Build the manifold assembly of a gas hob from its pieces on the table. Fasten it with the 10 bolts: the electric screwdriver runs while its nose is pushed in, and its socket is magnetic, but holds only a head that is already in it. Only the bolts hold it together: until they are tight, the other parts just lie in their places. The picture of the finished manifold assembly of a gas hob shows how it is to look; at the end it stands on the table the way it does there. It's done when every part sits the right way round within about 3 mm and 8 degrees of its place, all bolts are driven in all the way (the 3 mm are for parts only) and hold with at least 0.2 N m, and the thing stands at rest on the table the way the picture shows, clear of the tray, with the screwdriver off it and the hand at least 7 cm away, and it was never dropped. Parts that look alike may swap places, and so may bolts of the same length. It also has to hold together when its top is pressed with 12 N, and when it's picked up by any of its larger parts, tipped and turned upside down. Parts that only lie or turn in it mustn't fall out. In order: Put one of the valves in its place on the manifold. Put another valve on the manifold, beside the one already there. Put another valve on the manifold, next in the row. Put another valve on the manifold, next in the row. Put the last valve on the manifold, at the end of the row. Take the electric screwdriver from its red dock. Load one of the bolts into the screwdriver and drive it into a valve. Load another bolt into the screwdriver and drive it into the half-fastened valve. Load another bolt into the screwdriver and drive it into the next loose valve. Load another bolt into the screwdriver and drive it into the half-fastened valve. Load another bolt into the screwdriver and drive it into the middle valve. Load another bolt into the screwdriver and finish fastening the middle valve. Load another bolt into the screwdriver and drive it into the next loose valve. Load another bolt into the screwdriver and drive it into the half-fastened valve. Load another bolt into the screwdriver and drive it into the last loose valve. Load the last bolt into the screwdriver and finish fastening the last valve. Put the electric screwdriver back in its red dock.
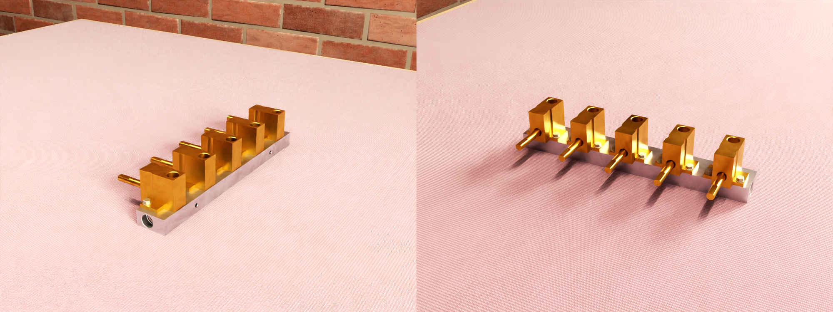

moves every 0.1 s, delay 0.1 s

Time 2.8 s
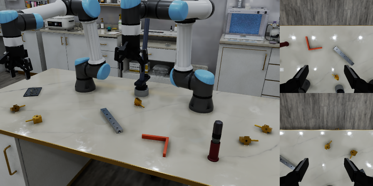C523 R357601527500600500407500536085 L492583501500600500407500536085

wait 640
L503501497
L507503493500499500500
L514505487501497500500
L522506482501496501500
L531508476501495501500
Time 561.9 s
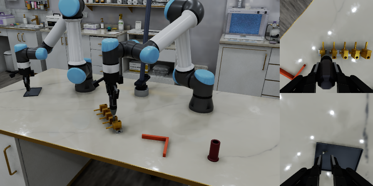C523 R309660636499600502474497596021 L467630524501600500455500589033

R499500500501518501500
R499500500501518501500
R499500500501518501500
R499500499501518502500
R499500500500518502500
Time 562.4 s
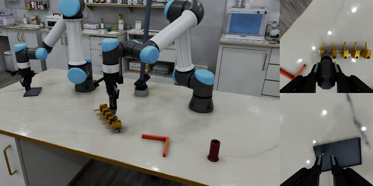C523 R309660636498600504508496600021 L467630524501600500455500589033

R499500501500518501500
R498500501500518501500
R499500500501518502500
R499500500501518502500
R499500500500518502503
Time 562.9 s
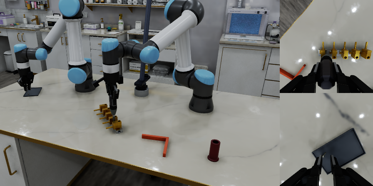C523 R308660636496600506542496591021 L467630524501600500455500590033

R499501500500518502503
R499500500500517502495
R499500501500518502500
R499500501500518502500
R500500500500516502500
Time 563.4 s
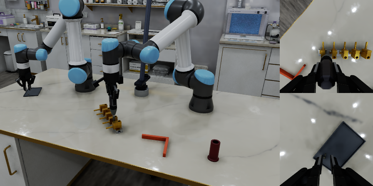C523 R308660637495600508570498571020 L467630524501600500455500590033

R500500500500514502500
R499500500500511501500
R499500500500507501500
R499500500
R500500500500501500500
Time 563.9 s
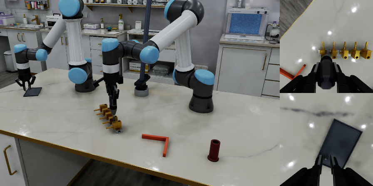C523 R307660636494599509583500555020 L467630524501600500455500590033

hold
hold
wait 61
R500501500 L499502500
R500502500500500500497 L499501500
R500502500 L500499500
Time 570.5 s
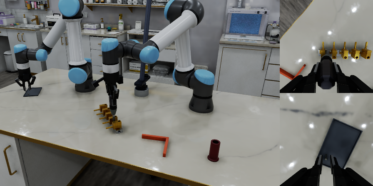C523 R307660636494599509584500555020 L467630524501600500455500590033

R499502500500500500494 L500497500
R499503500 L500494500
R499504500500500500497 L499489500
R500504501 L499481500
R501504501 L500477501
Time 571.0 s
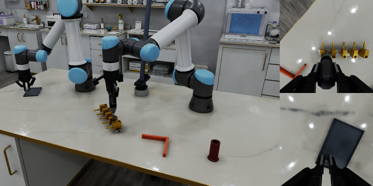C523 R307662637494599509584500555011 L467625524500600500455500590033

R500504500 L500473502
R499503500 L500474503
R499502500 L500478502
R500501500500499500503 L500484500
R500501500500499500503 L500491499
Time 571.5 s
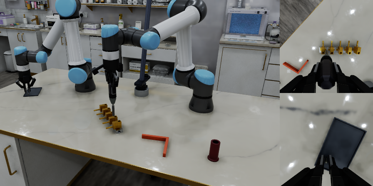C523 R307664637494599509583500555015 L467613525500600500455500590033

R500500500500500500494 L500497500
hold
hold
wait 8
R500501500
R500502500
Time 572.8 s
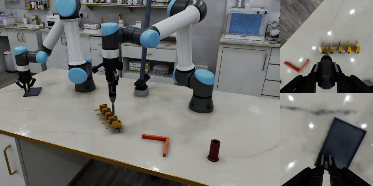C523 R307664637494599509583500555009 L467613525500600500455500590033

R500503501
R500504501
R500504500
R500504499
R500503500
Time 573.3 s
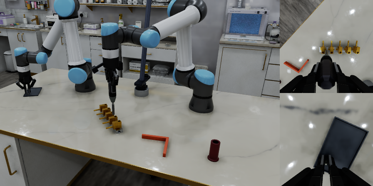C523 R307665637494599509583500555009 L467613525500600500455500590033

R500502500
R500501500
R500501500
hold
R501502500500500500495
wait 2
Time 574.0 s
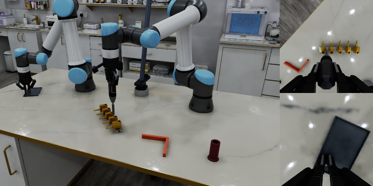C523 R307666637494599509583500555003 L467613525500600500455500590033

hold
hold
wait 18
R500501500 L499498500
R500497500 L497498501
R500492500 L495497503500499500500
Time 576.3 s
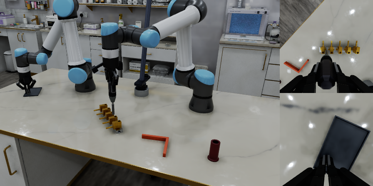C523 R307666637494599509583500555003 L467613525500600500455500590033

R500482499 L491496504500497500500
R500474498 L487494505500496500500
R501467495499499500500 L484493507500495500500
R505466490498498498500 L481492509500495500500
R510473483496496496500 L481492510500495500500
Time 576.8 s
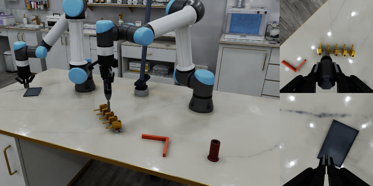C523 R308652634494600507582500557003 L459610528500600500449500586033

R516483475494494494500 L481493511500495500500
R522495467493492492500 L482492510500495501500
R527502460491491491500 L483493510500495501500
R531503458490491490500 L483493511500494500500
R532503459490490490500 L483493512500495500500
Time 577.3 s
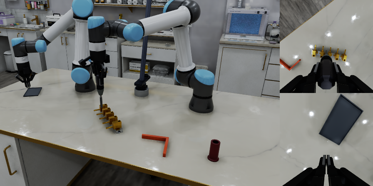C523 R321648616508599494573498568003 L449606534500600500440500580033

R533504462490490489500 L484493511500495500500
R536503463489491489500 L484493511501495501500
R537500466489492489500 L484493512501495501500
R539497466490492489500 L485494513500495500500
R540496467490492488500 L485494513500495500500
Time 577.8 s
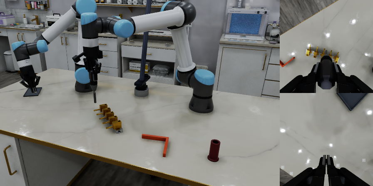C523 R340648596528594480560499580003 L441603541500600500433500574033

R541496468490492488500 L485494513500495500500
R543496470490492487500 L484494513500495500500
R544496472491493487500 L485493514500495500500
R545499473491494487500 L485494515500495500500
R546501474491494487500 L486495517500495501500
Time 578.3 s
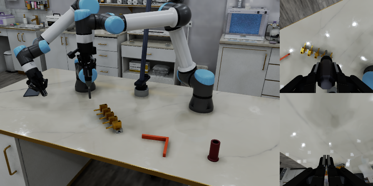C523 R364646580551581471549500587003 L432600548500600500426501567033

R546503476492494487500 L487494517500495501500
R547504477492495486500 L487494517501495500500
R547503479492496486500 L488495516501495500500
R548502481492496486500 L489497513500496500500
R549501483492496485500 L491499510500497500500
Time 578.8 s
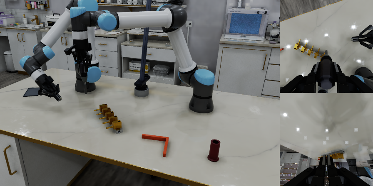C523 R389648568571562468540502592003 L425598557500600500420500560033

R549500486493497485500 L494502506500498500500
R549499487494498485500 L497503503
R547499489495498486500 L498505502
R543499492496499487500 L499505500
R535499495497500488500 L499503500
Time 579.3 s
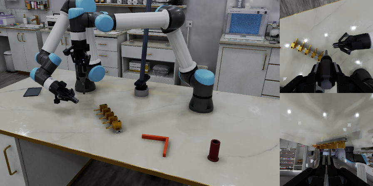C523 R415647562586540467536501593003 L423600559500600500419500558033

R525500497498500491500 L500502500
R515500497498500495500 L500502500
R506500498
R501500500500501499500
R500500500500501499500
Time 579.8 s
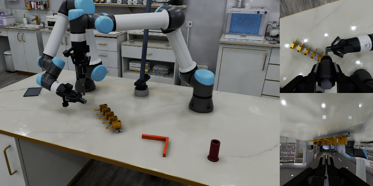C523 R422647561589531466536500593003 L423601559500600500419500558033

hold
hold
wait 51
L500501500
L501504501
L502508501
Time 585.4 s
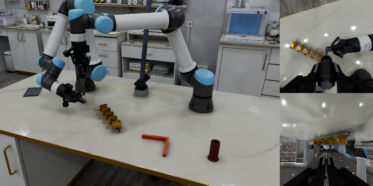C523 R422647561589531466536500593003 L423602559500600500419500558033

L503510501
L502509501
L501507501
L501505501
L501503500
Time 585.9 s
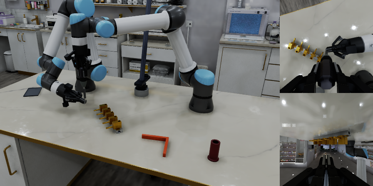C523 R422647561589531466536500593003 L424607559500600500419500558033

L500501500
L500501499
L500500499
hold
L501499499
